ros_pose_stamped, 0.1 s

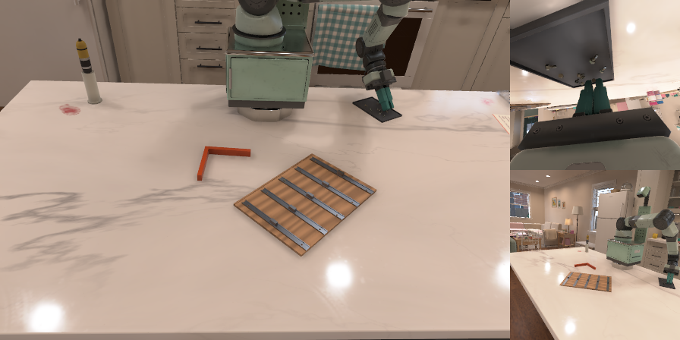R 19 424 27, 67 27 -69, -38 93 0, 7. Camera 1155 -93 649, -78 5 -62, 3 100 4
pose: {position: {x: 0.0186, y: 0.4243, z: 0.0274}, orientation: {x: -0.177, y: 0.901, z: 0.075, w: 0.388}}
gripper: {position: 0.0067}

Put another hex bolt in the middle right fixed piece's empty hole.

pose: {position: {x: 0.0256, y: 0.4286, z: 0.0331}, orientation: {x: -0.192, y: 0.932, z: 0.055, w: 0.302}}
gripper: {position: 0.0077}
